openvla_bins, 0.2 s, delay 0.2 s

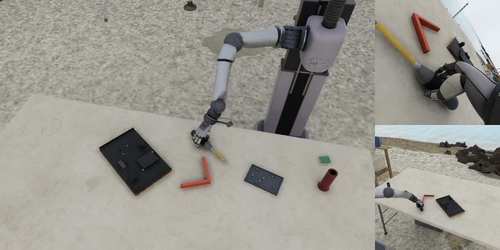R 74 83 1395, 1 65 76, -77 49 -41, 38, tips 13 14 105, 18 73 106, 3 56 106, -11 58 102. Base. Camera 1125, -1 -65 -76

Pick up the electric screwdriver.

128 128 128 128 128 128 34 128 130 127 129 124 127 128 121 126 129 122 127 128 128 128
